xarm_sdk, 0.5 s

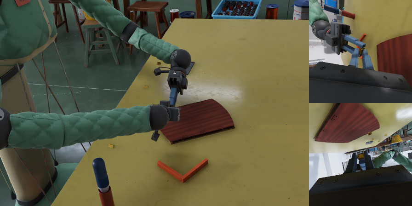R 721 -89 897, 0 89 -46, -100 0 0, 22. L 720 -63 909, 0 -87 -49, -1 49 -87, 13. Camera 1040 -1172 1655, -28 80 -54, 96 28 -9
right.set_servo_cartesian([720.7, -88.7, 897.3, -179.9, 62.6, -89.9])
right.set_gripper_position(168)
left.set_servo_cartesian([720.1, -63.1, 909.2, -119.6, -0.3, -179.8])
left.set_gripper_position(100)

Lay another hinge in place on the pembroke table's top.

right.set_servo_cartesian([720.7, -88.6, 896.8, -179.3, 62.9, -89.3])
right.set_gripper_position(291)
left.set_servo_cartesian([719.9, -63.2, 909.2, -119.6, -0.3, -179.8])
left.set_gripper_position(0)
